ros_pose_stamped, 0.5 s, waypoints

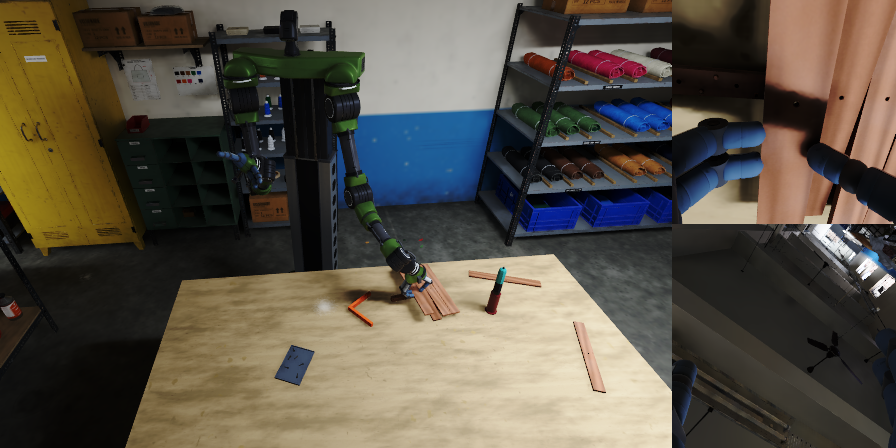R 615 18 1432, 91 29 28, -4 76 -65, 126, tips 0 -75 146, 12 74 147, -12 74 147. L 389 619 808, -7 10 -99, -50 86 12, 27, tips 0 23 127, 12 -20 130, -12 -20 130. Base. Camera 1628 619 2000, -79 -22 -57, -26 97 -1
right_pose: {position: {x: 0.6150, y: 0.0184, z: 1.4324}, orientation: {x: -0.301, y: 0.517, z: -0.173, w: 0.782}}
right_gripper: {position: 0.1261}
right_thumb: {thumb_x: 0.0000, thumb_y: -0.0749, thumb_z: 0.1456}
right_index: {index_x: 0.0115, index_y: 0.0737, index_z: 0.1467}
right_middle: {middle_x: -0.0115, middle_y: 0.0737, middle_z: 0.1467}
left_pose: {position: {x: 0.3893, y: 0.6187, z: 0.8077}, orientation: {x: 0.261, y: -0.963, z: -0.058, w: 0.022}}
left_gripper: {position: 0.0267}
left_thumb: {thumb_x: 0.0000, thumb_y: 0.0234, thumb_z: 0.1271}
left_index: {index_x: 0.0115, index_y: -0.0202, index_z: 0.1303}
left_middle: {middle_x: -0.0115, middle_y: -0.0204, middle_z: 0.1299}
base: {forward: 0.0000, left: 0.0000, turn_left: 0.000}

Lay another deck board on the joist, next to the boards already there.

right_thumb: {thumb_x: 0.0000, thumb_y: -0.0748, thumb_z: 0.1456}
right_index: {index_x: 0.0115, index_y: 0.0736, index_z: 0.1468}
right_middle: {middle_x: -0.0115, middle_y: 0.0736, middle_z: 0.1467}
left_pose: {position: {x: 0.3896, y: 0.6196, z: 0.7852}, orientation: {x: 0.261, y: -0.963, z: -0.058, w: 0.021}}
left_gripper: {position: 0.0122}
left_thumb: {thumb_x: 0.0000, thumb_y: 0.0075, thumb_z: 0.1181}
left_index: {index_x: 0.0115, index_y: -0.0083, index_z: 0.1252}
left_middle: {middle_x: -0.0115, middle_y: -0.0094, middle_z: 0.1255}
